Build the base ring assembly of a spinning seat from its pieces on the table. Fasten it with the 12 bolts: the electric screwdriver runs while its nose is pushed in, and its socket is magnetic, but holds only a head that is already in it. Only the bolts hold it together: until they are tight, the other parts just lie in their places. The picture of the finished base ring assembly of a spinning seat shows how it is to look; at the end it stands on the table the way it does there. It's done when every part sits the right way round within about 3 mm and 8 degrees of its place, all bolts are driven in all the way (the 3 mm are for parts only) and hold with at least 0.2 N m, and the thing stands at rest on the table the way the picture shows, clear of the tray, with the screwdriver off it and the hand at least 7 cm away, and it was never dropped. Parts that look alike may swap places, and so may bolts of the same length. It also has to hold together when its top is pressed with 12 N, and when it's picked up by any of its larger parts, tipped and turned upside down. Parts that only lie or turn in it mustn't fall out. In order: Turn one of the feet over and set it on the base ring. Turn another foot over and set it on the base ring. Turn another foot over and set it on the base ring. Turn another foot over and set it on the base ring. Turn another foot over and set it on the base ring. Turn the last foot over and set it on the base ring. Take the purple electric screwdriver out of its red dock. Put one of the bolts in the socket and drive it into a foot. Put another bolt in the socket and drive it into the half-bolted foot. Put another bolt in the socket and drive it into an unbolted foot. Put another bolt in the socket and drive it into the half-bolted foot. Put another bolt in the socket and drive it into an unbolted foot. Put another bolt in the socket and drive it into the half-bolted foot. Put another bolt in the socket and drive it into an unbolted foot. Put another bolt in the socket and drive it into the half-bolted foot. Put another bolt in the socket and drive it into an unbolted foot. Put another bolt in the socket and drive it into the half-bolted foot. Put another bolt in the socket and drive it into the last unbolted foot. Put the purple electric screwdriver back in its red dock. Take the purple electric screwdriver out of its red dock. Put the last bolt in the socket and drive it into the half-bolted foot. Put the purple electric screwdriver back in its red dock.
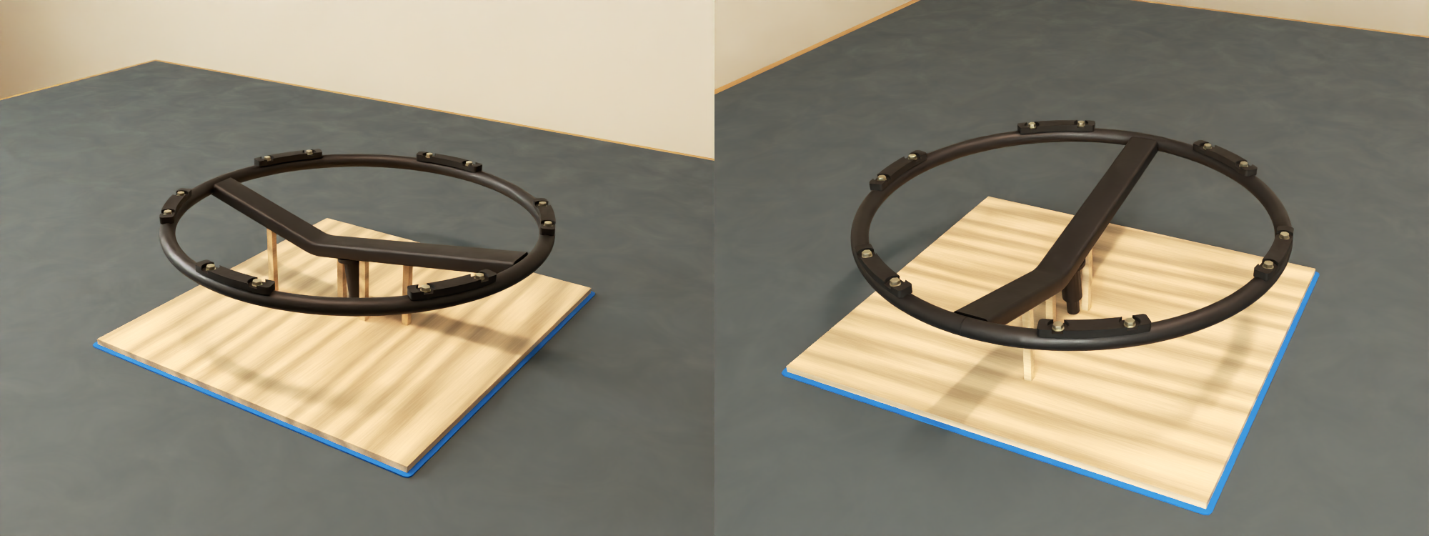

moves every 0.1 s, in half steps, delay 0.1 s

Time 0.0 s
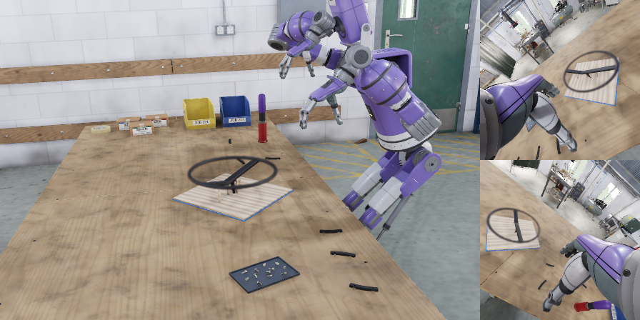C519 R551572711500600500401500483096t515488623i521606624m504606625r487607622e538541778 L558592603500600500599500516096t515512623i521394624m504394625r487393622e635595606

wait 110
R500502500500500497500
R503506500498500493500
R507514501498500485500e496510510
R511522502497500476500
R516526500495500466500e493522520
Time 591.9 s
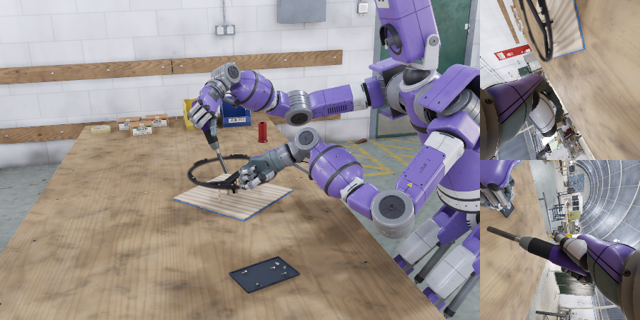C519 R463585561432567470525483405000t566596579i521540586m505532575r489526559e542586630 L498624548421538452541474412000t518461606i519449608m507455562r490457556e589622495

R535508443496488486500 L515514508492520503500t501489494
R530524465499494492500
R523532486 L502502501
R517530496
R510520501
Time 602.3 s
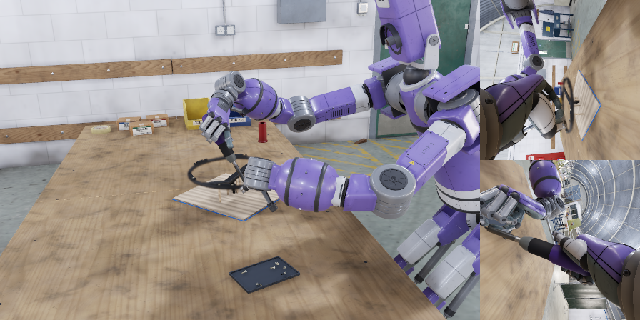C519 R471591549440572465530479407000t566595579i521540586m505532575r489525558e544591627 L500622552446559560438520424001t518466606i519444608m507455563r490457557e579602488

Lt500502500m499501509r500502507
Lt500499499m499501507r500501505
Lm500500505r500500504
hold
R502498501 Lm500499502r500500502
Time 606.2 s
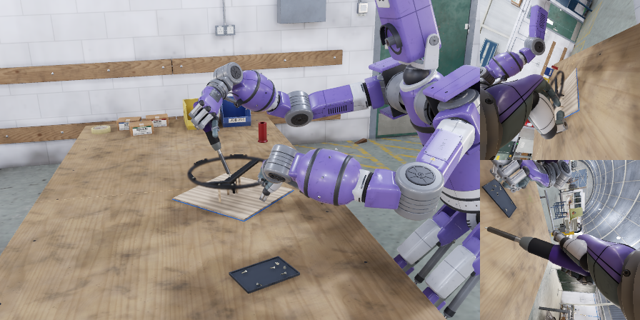C519 R459586572426564480517489402000t566595579i521540586m505532575r489525558e544589640 L513627540463588529481524405004t518467606i518440608m506456574r490459566e589594474

R463500593508520515500 L522524472481452452500
R462498595510520516500 L522524472483448453500
R459496595510520516500 L518524473484444457500
R458494593510520516500 L515524474486440461500
R459494592510520516500 L511524472486438464500e505478491
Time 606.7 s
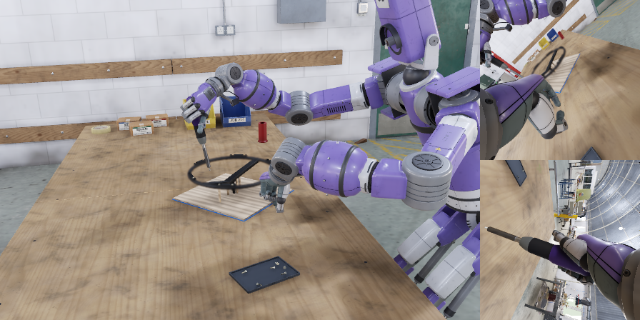C519 R448585597415553498501498400000t566595579i521540586m505532575r489525558e546590650 L519633532495600505533506406004t518467606i518440608m506456574r490459566e591589471

R459494592510520516500 L510522474485436468500
R460502588508520515500 L510520474484434473500
R466512572508516512500 L508520473484434476500
R475522553506512508500 L505516473486432480500
R489532528503508505500 L504518471486430482500
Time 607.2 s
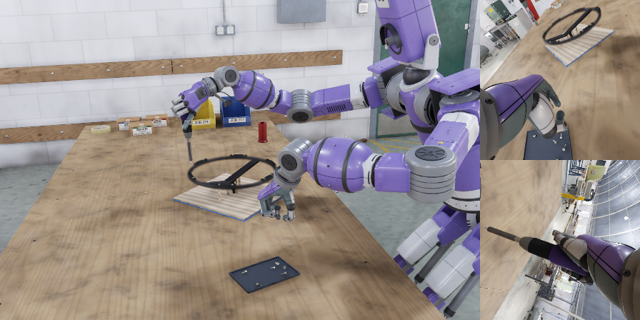C519 R438586619410541516485504401000t566595579i521540586m505532575r489525558e548591655 L523639525521598497578481440004t518467606i518440608m506456574r490459566e592585469

R501536508 L505518470488430487500
R503530500 L502516470488428489500e498492499
R501516498 L501516472488428495500
R501508498 L498516472487430499500
L500518470486428504500
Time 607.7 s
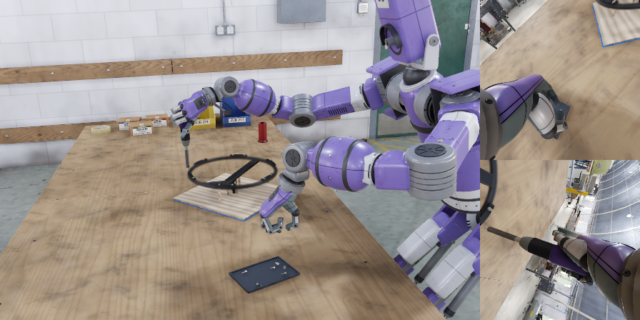C519 R437593621410539518483505402000t566595579i521540586m505532575r489525558e550595656 L523643518530595504595470500004t518467606i518440608m506456574r490459566e592584469

L498516469486430509500
L498514469485432514500
L495514469485430517500e489508509
L493516472484432518500
L491516474484432518500
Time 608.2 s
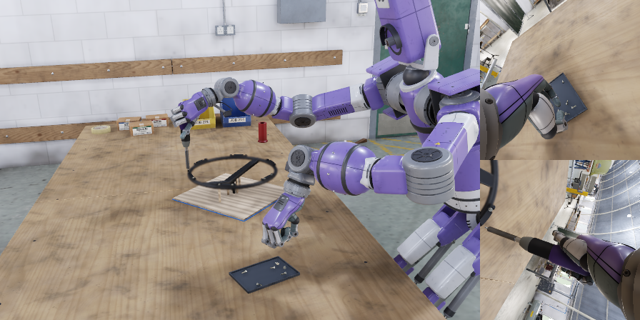C519 R438593621410539518483505402000t566595579i521540586m505532575r489525558e550595656 L522647509516598507579483559004t518467606i518440608m506456574r490459566e590587471

L494520476484436518500
L496526478485442517500
L499534483489456512500
L499536492495478506500
L501530498e496508507
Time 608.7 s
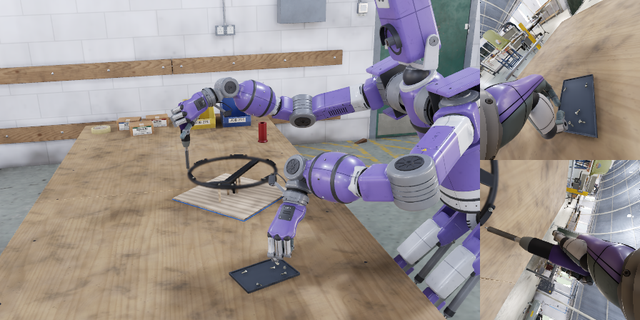C519 R438593621410539518482505402000t566595579i521540586m505532575r489525558e550595656 L520654504501600500543500590004t518467606i518440608m506456574r490459566e586594477

L503516500
L502504501
L500502500500500500500
L500500500
hold
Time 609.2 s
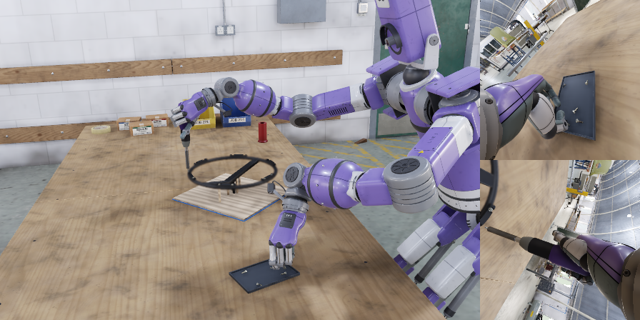C519 R438593621410539518483505402000t566595579i521540586m505532575r489525558e550595656 L520657504500600499542500591004t518467606i518440608m506456574r490459566e586594477

hold
hold
hold
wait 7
R503504503
R506512505
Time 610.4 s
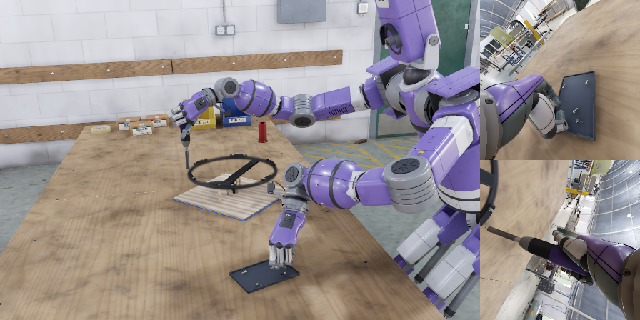C519 R438593621410539518483505402000t566595579i521540586m505532575r489525558e550595656 L520657504500600500542500591004t518467606i518440608m506456574r490459566e586594477

R506514505
R503508503
R502502501
R500502500
R500502500
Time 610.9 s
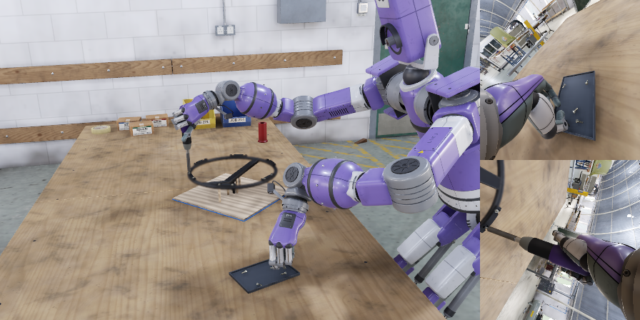C519 R438596622410539518482505402000t566595579i521540586m505532575r489525558e551597657 L520657504500600500542500591004t518467606i518440608m506456574r490459566e586594477

R503502500
R503502500
R502504501
hold
hold
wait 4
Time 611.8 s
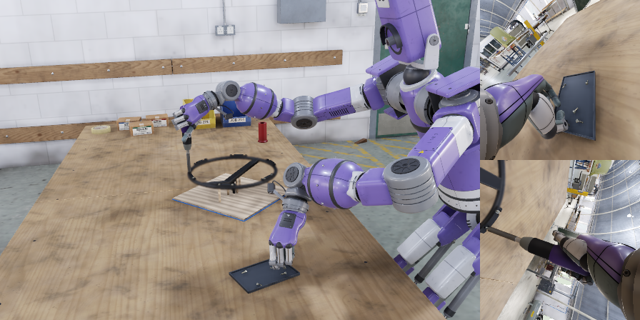C519 R439596622410539518482505402000t566596579i521540586m505532575r489525558e551597657 L520657504500600500542500591004t518467606i518440608m506456574r490459566e586594477

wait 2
R500502500
R502502501
hold
R503502503
R502500504
hold
R502496501
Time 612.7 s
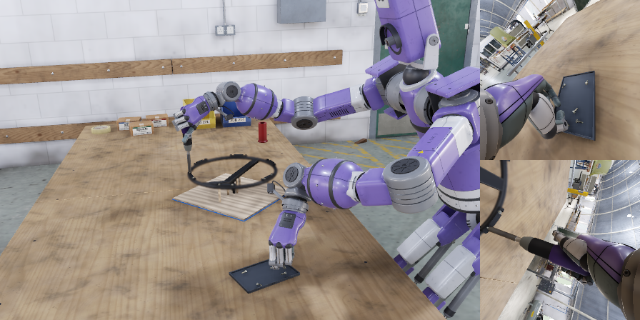C519 R439596623410539518483505402000t566596579i521540586m505532575r489525558e551598658 L520657504500600500542500591004t518467606i518440608m506456574r490459566e586594477

R500498500
R498498499
R497498497
R498498499501498498500
hold
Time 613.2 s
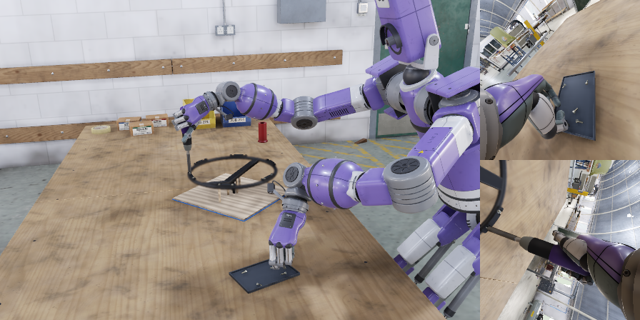C519 R438596622410539518483505402000t566596579i521540586m505532575r489525558e551597658 L520657504500600500542500591004t518467606i518440608m506456574r490459566e586594477

hold
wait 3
R500500500
R500502500
R500504500
R500504500
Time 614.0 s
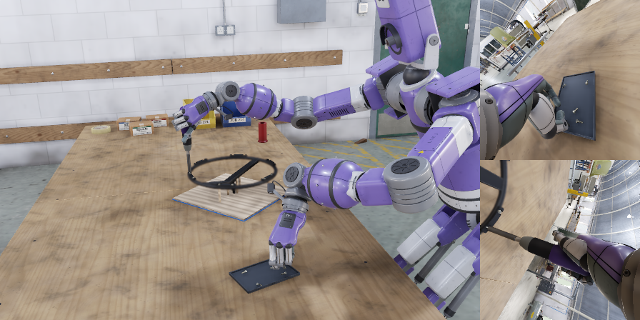C519 R438597622410539517483505402000t566596579i521540586m505532575r489525558e551597657 L520657504500600500542500591004t518467606i518440608m506456574r490459566e586594477

R498506499
R497508500
R496512502
R496514502
hold
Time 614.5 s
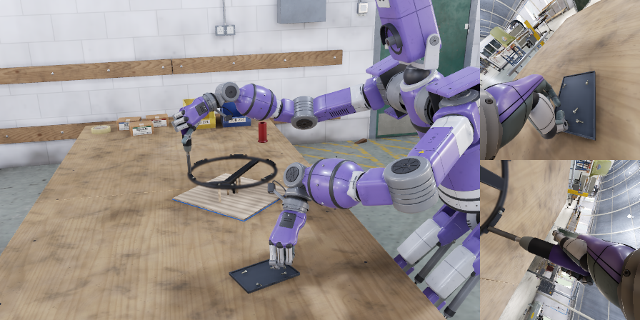C519 R438598622410540517483505402000t566596579i521540586m505532575r489525558e551597657 L520657504500600500542500591004t518467606i518440608m506456574r490459566e586594477

R499510502
hold
hold
hold
R497510500
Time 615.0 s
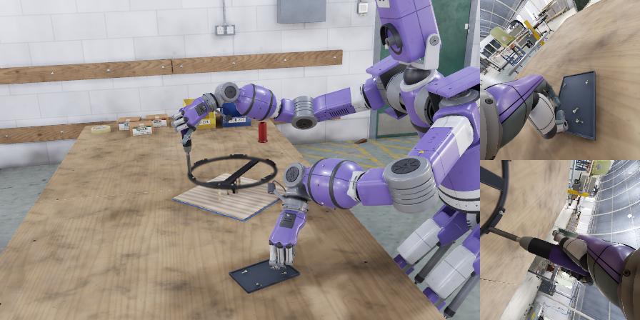C519 R438598622410540517483505402000t566596579i521540586m505532575r489525558e551597657 L520657504500600500542500591004t518467606i518440608m506456574r490459566e586594477

hold
R498512499
R500512500
hold
hold
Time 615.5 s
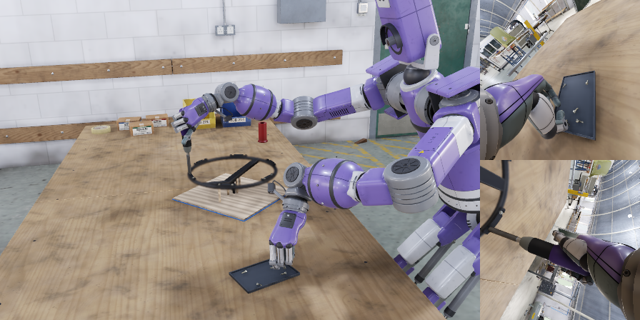C519 R438598622410540517483505402000t566596579i521540586m505532575r489525558e551597657 L520657504500600500542500591004t518467606i518440608m506456574r490459566e586594477

R499512502
hold
hold
hold
hold
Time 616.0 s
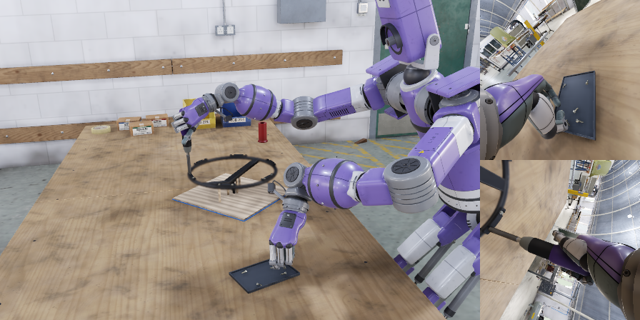C519 R438598622410540517483505402000t566596579i521540586m505532575r489525558e551597657 L520657504500600500542500591004t518467606i518440608m506456574r490459566e586594477

R497512500
hold
hold
hold
hold
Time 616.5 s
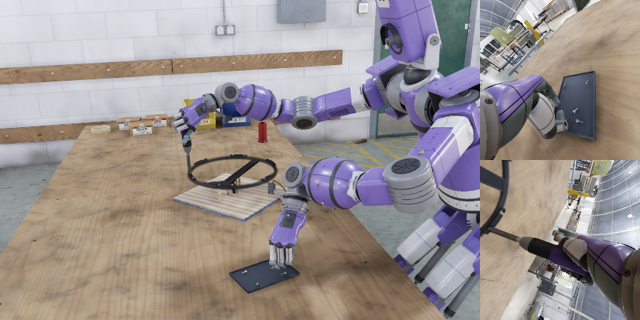C519 R438598622410540517483505402000t566596579i521540586m505532575r489525558e551597657 L520657504500600500542500591004t518467606i518440608m506456574r490459566e586594477

hold
hold
R502510501500500506500
R506506502499500510500
R509506502499500510500
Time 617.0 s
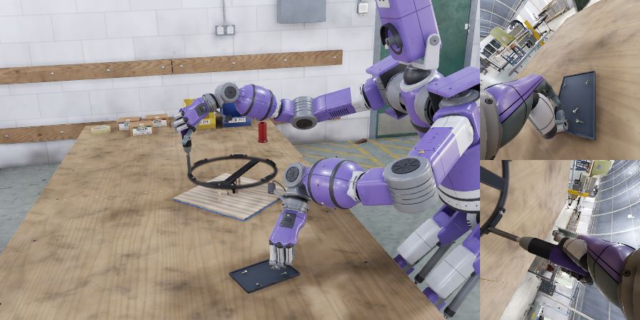C519 R438598622409539517483505401000t566596579i521540586m505532575r489525558e552598658 L520657504500600500542500591004t518467606i518440608m506456574r490459566e586594477

R509506502499500510500
R507508504499500510500
R509508505498500509500e517516520
R507508504498500509500
R506508502498500509500
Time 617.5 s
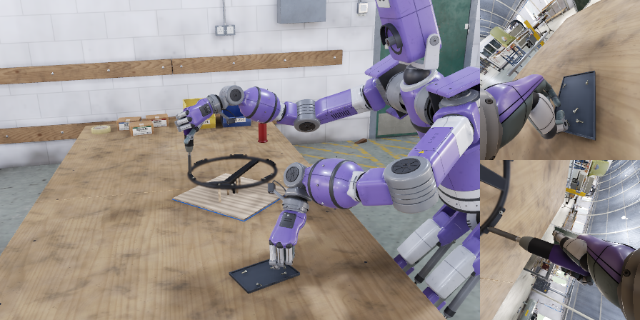C519 R441597623407534516483502401000t566596579i521540586m505532575r489525558e554601662 L520657504500600500542500591004t518467606i518440608m506456574r490459566e586594477

R504508501499500507500
R504508501499502507500
R503508500499500507500
R502510501
R499510502500500503500
